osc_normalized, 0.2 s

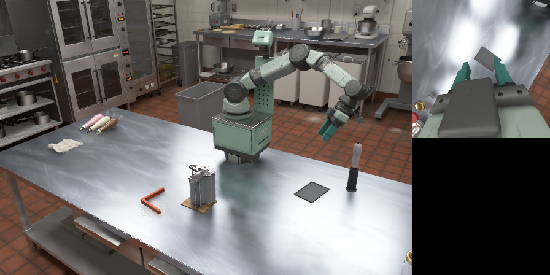R 129 479 295, 31 -41 -86, -84 -54 -5, 55. Camera 1507 891 947, -72 -54 -43, -59 81 -4

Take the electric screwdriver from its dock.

[-0.198, 0.219, 0.000, 0.125, 0.108, 0.056, -0.18]
